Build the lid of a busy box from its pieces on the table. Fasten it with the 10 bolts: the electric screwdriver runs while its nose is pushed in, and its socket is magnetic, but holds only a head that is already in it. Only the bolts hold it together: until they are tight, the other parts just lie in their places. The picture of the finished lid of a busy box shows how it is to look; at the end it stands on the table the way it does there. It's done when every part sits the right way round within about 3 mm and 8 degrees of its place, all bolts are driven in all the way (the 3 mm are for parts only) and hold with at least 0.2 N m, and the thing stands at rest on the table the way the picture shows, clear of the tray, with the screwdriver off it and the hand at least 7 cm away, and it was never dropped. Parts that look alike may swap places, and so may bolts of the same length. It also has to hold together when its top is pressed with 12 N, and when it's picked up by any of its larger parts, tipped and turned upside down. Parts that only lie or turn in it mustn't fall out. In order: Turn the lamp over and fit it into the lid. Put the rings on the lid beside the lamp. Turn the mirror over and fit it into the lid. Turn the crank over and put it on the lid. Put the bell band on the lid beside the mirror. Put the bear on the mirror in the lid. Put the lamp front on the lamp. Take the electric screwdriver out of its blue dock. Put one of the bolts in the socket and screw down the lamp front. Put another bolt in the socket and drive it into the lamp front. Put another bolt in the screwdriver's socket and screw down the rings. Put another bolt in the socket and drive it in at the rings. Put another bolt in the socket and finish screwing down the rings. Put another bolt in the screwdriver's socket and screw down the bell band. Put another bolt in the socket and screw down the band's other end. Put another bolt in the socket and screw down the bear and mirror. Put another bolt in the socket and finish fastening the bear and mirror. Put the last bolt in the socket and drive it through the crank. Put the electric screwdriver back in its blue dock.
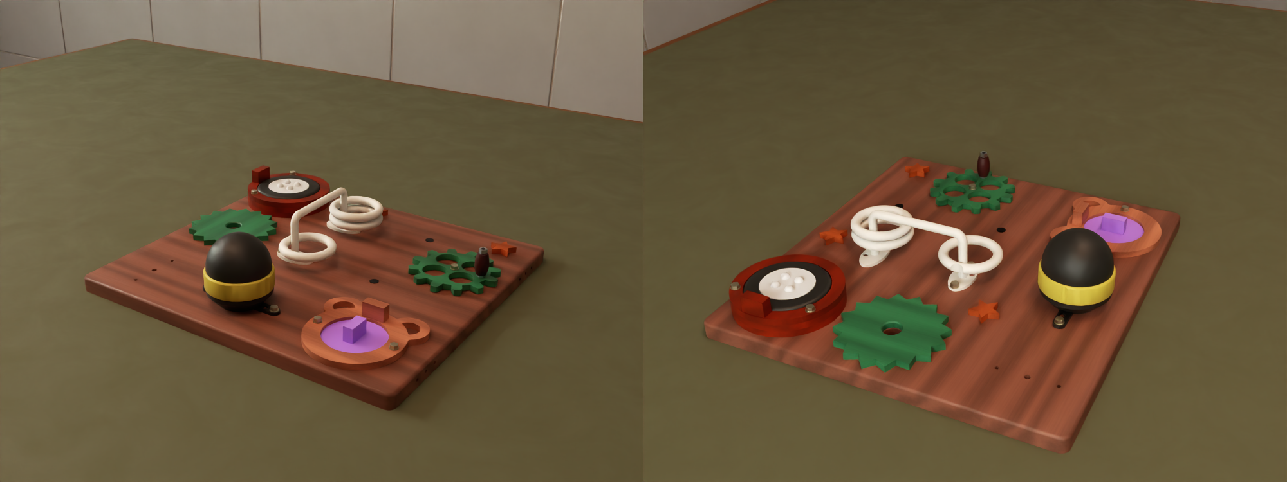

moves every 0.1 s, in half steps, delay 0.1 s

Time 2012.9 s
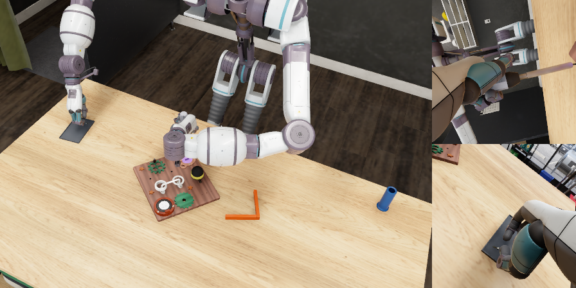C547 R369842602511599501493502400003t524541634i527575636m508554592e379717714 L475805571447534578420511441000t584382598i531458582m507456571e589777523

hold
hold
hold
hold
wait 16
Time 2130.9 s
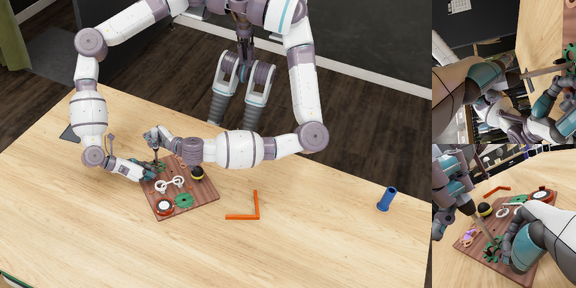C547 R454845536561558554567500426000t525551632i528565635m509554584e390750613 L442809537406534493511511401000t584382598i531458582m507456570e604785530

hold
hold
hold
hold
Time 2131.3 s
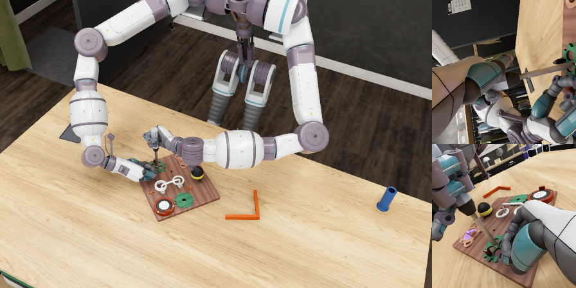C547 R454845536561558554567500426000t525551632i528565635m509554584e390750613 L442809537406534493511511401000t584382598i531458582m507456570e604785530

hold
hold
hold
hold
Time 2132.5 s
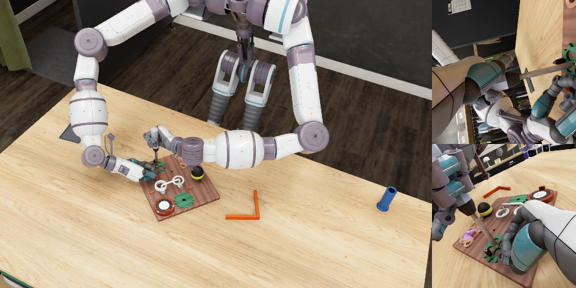C547 R454845536561558554567500426000t525551632i528565635m509554584e390750613 L442809537406534493511511401000t584382598i531458582m507456570e604785530

hold
hold
hold
hold
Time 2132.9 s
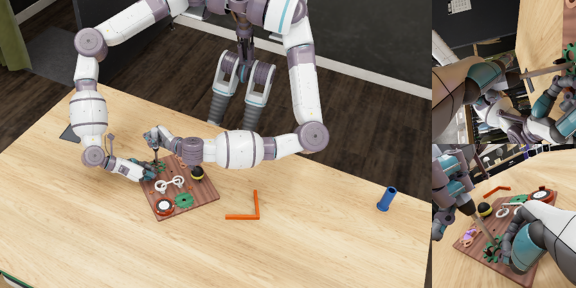C547 R454845536561558554567500426000t525551632i528565635m509554584e390750613 L442809537406534493511511401000t584382598i531458582m507456570e604785530

hold
R498500500 L500492500
R492496496 L500482500
R484490487 L500460500
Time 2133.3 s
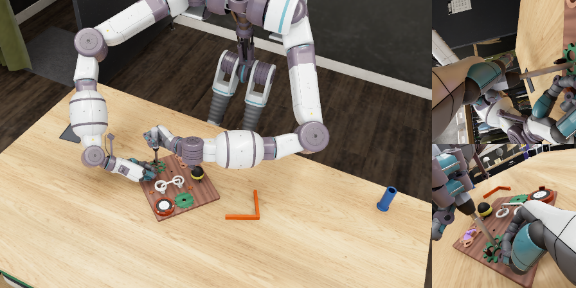C547 R454845536561558554567500426000t525551632i528565635m509554584e390750613 L442809537406534493511511401000t584382598i531458582m507456570e604785530

R477482479t500501500 L500438502
R471474471 L516430499
R465470467 L538438495500498498500
R463466465500500502500 L569460486500494500500
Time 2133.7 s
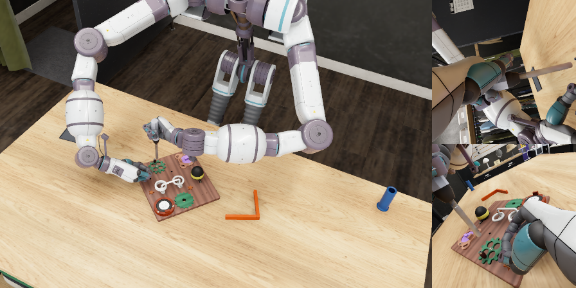C547 R447840530561558554567500425000t524551632i528565635m509554584e391748610 L445796537407535492512511401000t584382598i531458582m507456570e609777526

R463460467498498504500 L591478481500492500500
R465446473494496508500 L607494480500492500500
R469430477488492512500 L609496480500492500500
R461424481483488517500 L607494480502494500500
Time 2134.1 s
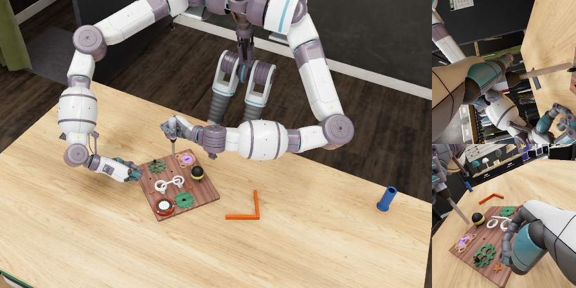C547 R440829524556563553569500427000t524551632i528565635m509554584e390741608 L465792533407535486518510402000t584382598i531458582m507456570e629773530

R451430482477486521500 L603494482502494500500
R433448480475486523500 L603494482500492500500
R423468475473484523500 L603496480500492500500
R417480479473484523500e492462502 L605492478500492500500
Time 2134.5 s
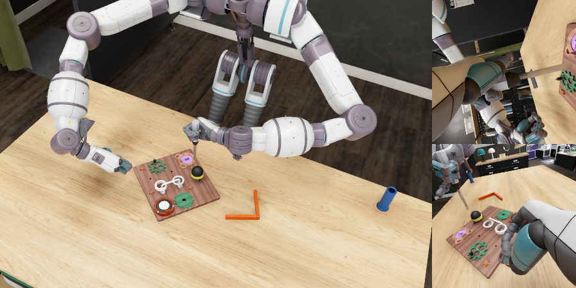C547 R429819520542578547575499434000t524551632i528565635m509554584e387732609 L484791529408534482523511403000t584382598i531458582m507456570e645768536

R422486491471484523500 L607492478500492498500
R431484514471484523500 L607492478500492498500
R447478536469484521500 L605492480500492500500
R464470561469484521500 L603494480500492500500
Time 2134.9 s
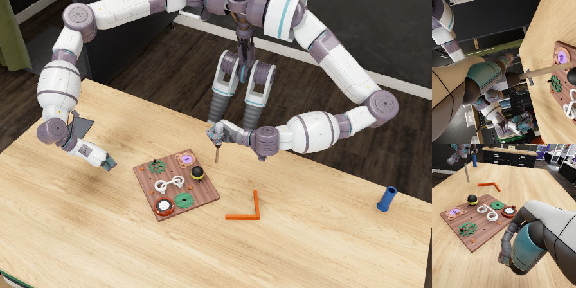C547 R412816520522593531583499444000t524551632i528565635m509554584e381723617 L509790524409535476529510405000t584382598i531458582m507456570e668756549

R481466583469484519500 L603494480500492500500
R493462592469486517500 L603494480500492500500
R499466594471486517500 L605494480500490500500
R501472584476488513500 L605494480500490500500
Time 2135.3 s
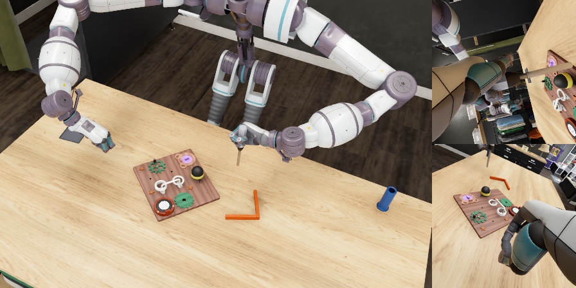C547 R408810535509599513588499452000t524551632i528565635m509554584e374716636 L528789520411534471534510407000t584382598i531458582m507456570e679745557

R502476570482490509500 L605492480500492500500
R498484550488494506500e492486566 L605494480502492500500
R499490528494496504500 L605492478500492498500
R500496514498498502500 L605494478500492498500
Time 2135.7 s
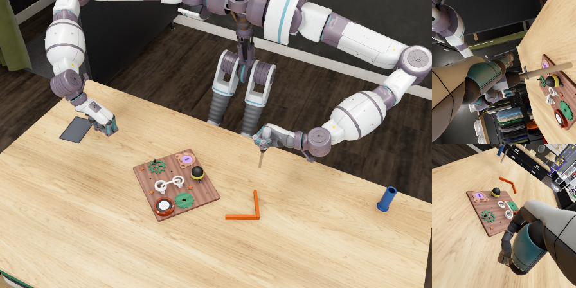C547 R408806548500600500591500458000t524551632i528565635m509554584e370712658 L552787515413535465541511409000t584382598i531458582m507456570e690716566

R500500504500498500500 L605496478500492500500e511398522
Re500502500 L605496478500490500500
L607494478500490500500e503420524
L607504482502492498500
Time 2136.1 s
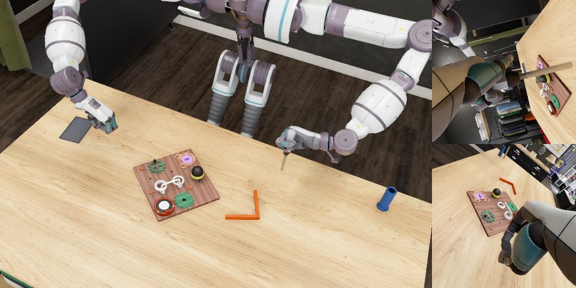C547 R408807549500600501591500458000t524551632i528565635m509554584e370712658 L574787511415535460546511412000t584382598i531458582m507456570e692697570

L605486478500492500500
L607494482500492498500
L603498484500492500500
R500500500 L601492481500492500500
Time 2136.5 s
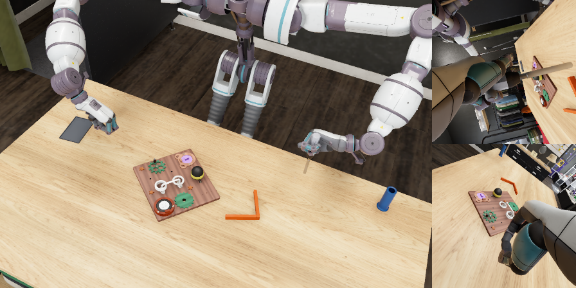C547 R408805548500600500591500458000t524551632i528565635m509554584e370712659 L596785506418534455551510415000t584382598i531458582m507456570e692685574

L601492481500492500500
L605490480500490498500
L607492480500490498500
L607494480500492500500
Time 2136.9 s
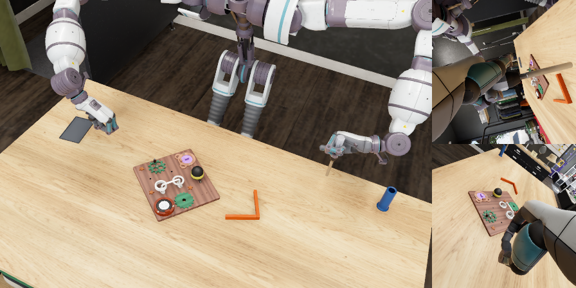C547 R408806548500600500591500458000t524551632i528565635m509554584e370712659 L617782502421535449557510418000t584382598i531458582m507456570e691679577

L607496480502492500500
L605498480502492500500
L603498480500490498500
L601500481500490498500
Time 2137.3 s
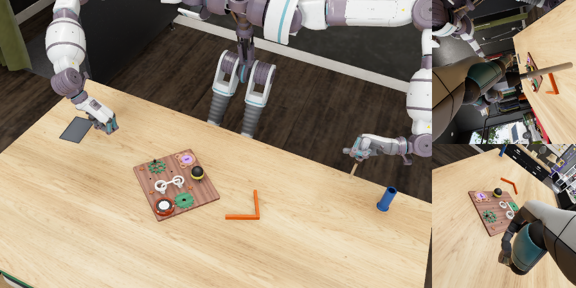C547 R408806548500600500591500458000t524551632i528565635m509554584e370712659 L639782498424535445561511422000t584382598i531458582m507456570e691679578

L601498481500492500500
L599500481500494500500
L595504479500494500500
L587506481
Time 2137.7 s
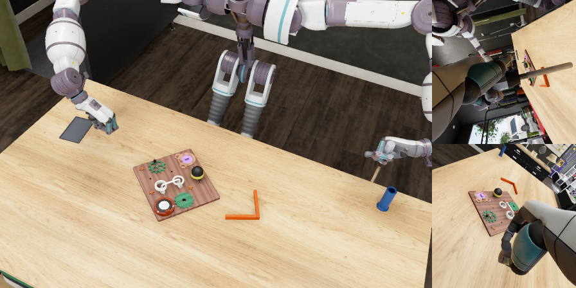C547 R408806548500600500591500458000t524551632i528565635m509554584e370712659 L660781494426534441565510425000t584382598i531458582m507456570e692683577

L575508485
L560506488
L544506492
L530506495
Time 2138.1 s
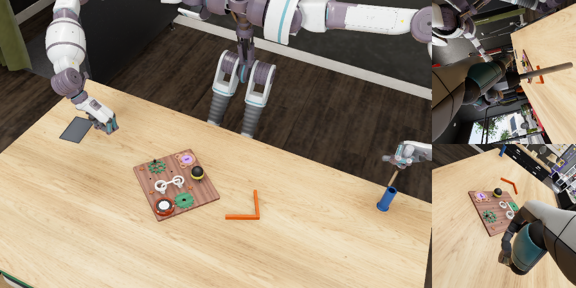C547 R408806548500600500591500458000t524551632i528565635m509554584e370712659 L673782491427534441565510425000t584382598i531458582m507456570e693689575

L518506497
L510504498
hold
hold
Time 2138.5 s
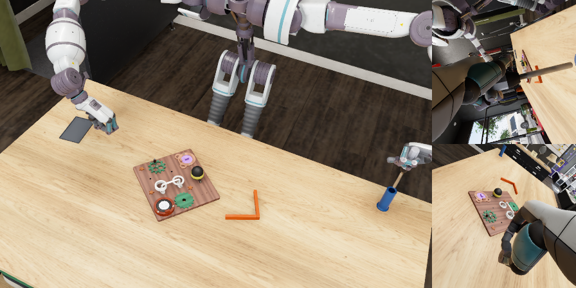C547 R408806548500600500591500458000t524551632i528565635m509554584e370712659 L676783490427534441565510425000t584382598i531458582m507456570e693691574

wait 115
L500500500
L502506502502498500500
L504514502502498502500
L506530502502498504500
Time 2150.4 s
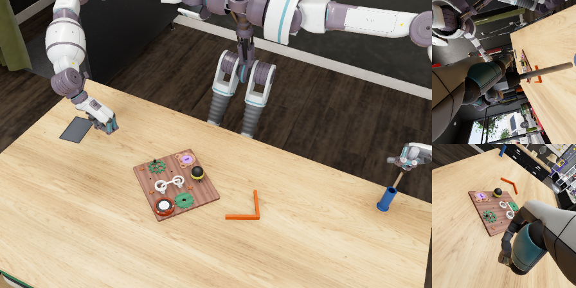C547 R408806548500600500591500458000t524551632i528565635m509554584e370712659 L676784491427534440566511426000t584382598i531458582m507456570e693693574

L506544500502500506500
L504554500
L500558500
L498560500
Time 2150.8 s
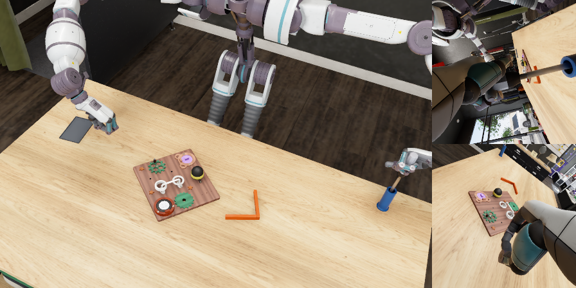C547 R408806548500600500591500458000t524551632i528565635m509554584e370712659 L677791491426532441565514426000t584382598i531458582m507456570e693700572

L496562500
L498564500
L500560502
L502548502
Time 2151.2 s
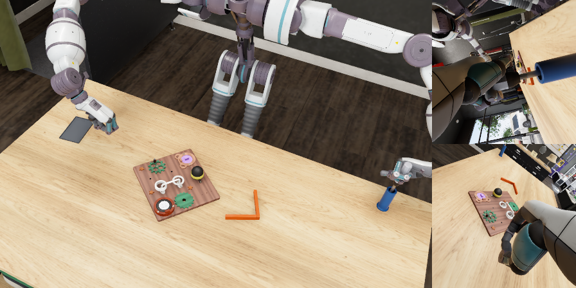C547 R408806548500600500591500458000t524551632i528565635m509554584e370712659 L677804491426531441565514425000t584382598i531458582m507456570e693712570

L500532502
L498520502
L500514502
L500514500
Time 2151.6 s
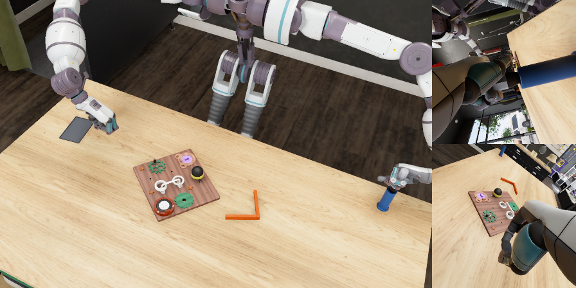C547 R408805548500600500591500458000t524551632i528565635m509554584e370712659 L677811491426532441566513426000t584382598i531458582m507456570e692718569

L500516500i500499494m500497497
Li500492515m500496520
Li501469539m500477550
L500512500496500506500i502450541m500447561
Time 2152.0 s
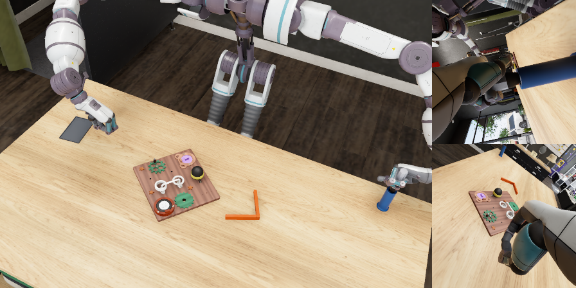C547 R408806548500600500591500458000t524551632i528565635m509554584e370712659 L677812491427535441566513426000t583382598i531455592m507455583e692718569

Li502449526m499438542
Li501470511m500462515
Li501487504m500485503
Li500497501m500499501
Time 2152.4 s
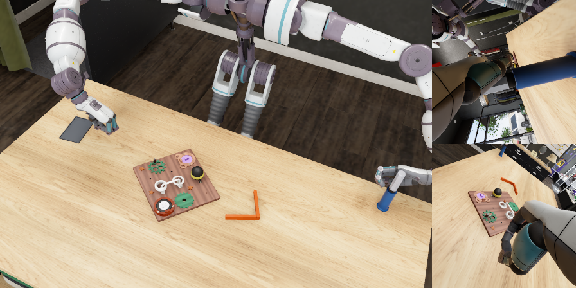C547 R408805548500600500591500458000t524551632i528565635m509554584e370712659 L677814491426532441566513426000t583382598i533402628m506396637e692719569

hold
hold
hold
hold
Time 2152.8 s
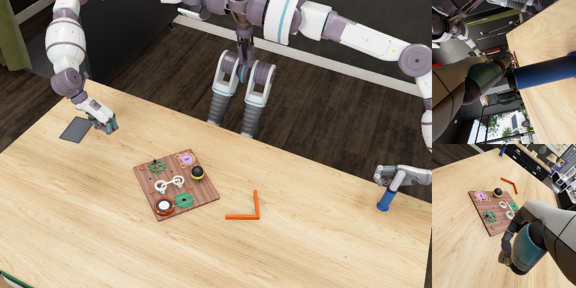C547 R408806548500600500591500458000t524551632i528565635m509554584e370712659 L677813491426532441566513426000t583382598i533399629m507395638e692719569

hold
hold
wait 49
L500500504500498500500
L500500510
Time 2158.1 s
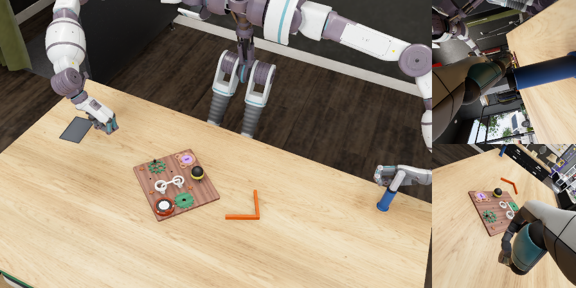C547 R408806548500600500591500458000t524551632i528565635m509554584e370712659 L677813491426532440566513426000t583382598i533399629m507395638e692719569

L501500520500496500500
L507498530500496500500
L520494553500492500500
L538490571500490500500
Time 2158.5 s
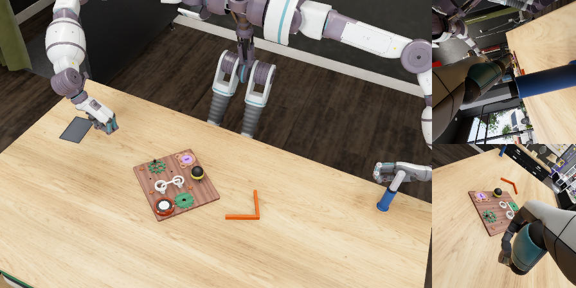C547 R408806548500600500591500458000t524551632i528565635m509554584e370712659 L678813497429532437569513428000t583382598i533399629m507395638e693713570

L549484584500488500500
L551480584500488500500
L547468578500490500500
L540452569500492500500
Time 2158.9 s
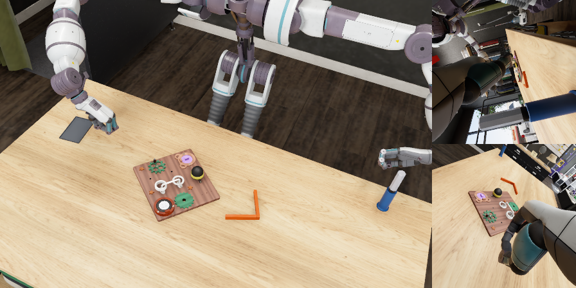C547 R408806548500600500591500458000t524551632i528565635m509554584e370712659 L689809514435532431575513435000t583382598i533399629m507395638e693701572

L532442557500494500500
L526440545500494500500
L519454531
L511470518
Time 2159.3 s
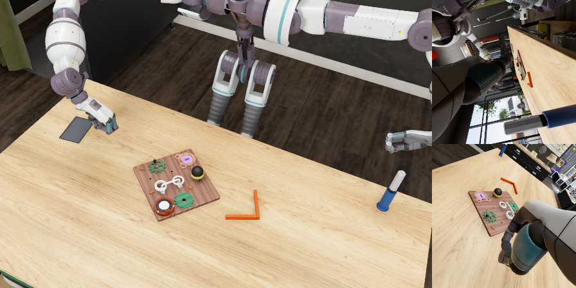C547 R408806548500600500591500458000t524551632i528565635m509554584e370712659 L694798523438532428578513439000t583382598i533399629m507395638e692691573

L506488508
hold
hold
hold
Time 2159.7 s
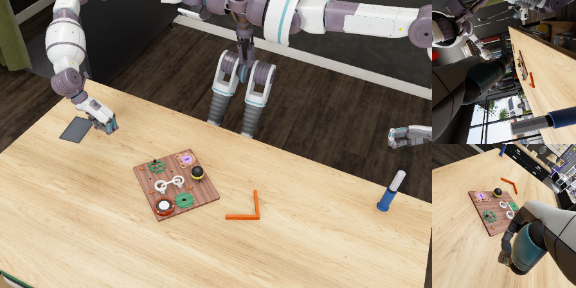C547 R408806548500600500591500458000t524551632i528565635m509554584e370712659 L695796524438532429578513438000t583382598i533399629m507395638e692688573

hold
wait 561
Rt500498503i499501503
Rt500478517i496521516m500500503
Rt497453522i493551520m500501505
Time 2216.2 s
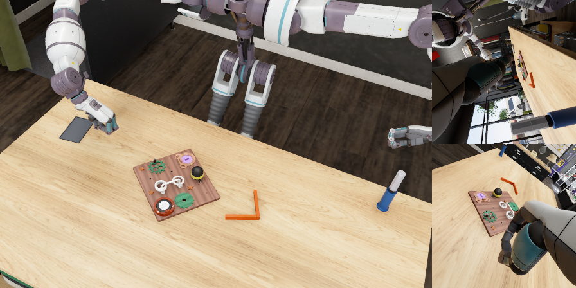C547 R408806548500600500591500458000t524549635i527567638m509554585e370712659 L695796524438532429577513438000t583382598i533399629m507395638e692688573

Rt496447514i495555511m500501505
Rt500462503i499535500m500500506
Rt500480497i501516496
Rt500491498
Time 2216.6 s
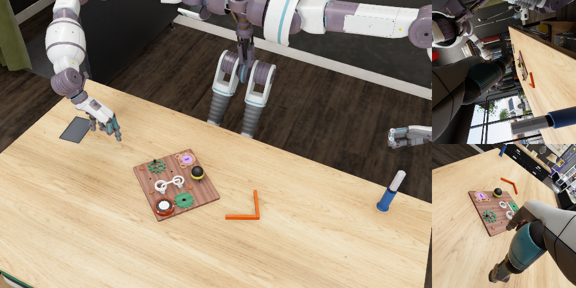C547 R408806548500600500591500458077t522492654i521625654m509555592e370712659 L695796524438532429577513438000t583382598i533399629m507395638e692688573

hold
Ri500501500
hold
hold
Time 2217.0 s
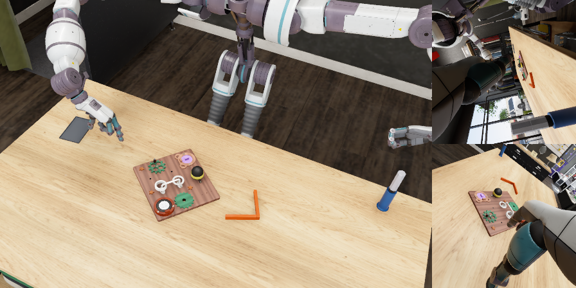C547 R408806548500600500591500458085t522487652i522630653m508554593e370712659 L695796524438532429577513438000t583382598i533399629m507395638e692688573

hold
hold
hold
hold
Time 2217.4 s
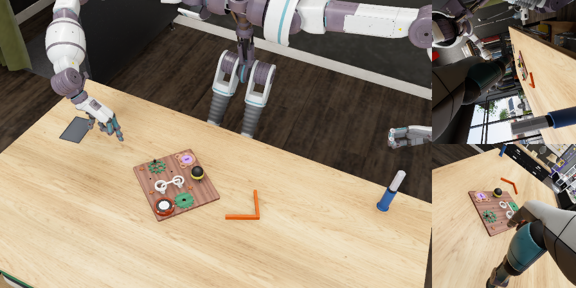C547 R408806548500600500591500458085t522486652i522629653m508554593e370712659 L695796524438532429577513438000t583382598i533399629m507395638e692688573

hold
hold
hold
hold
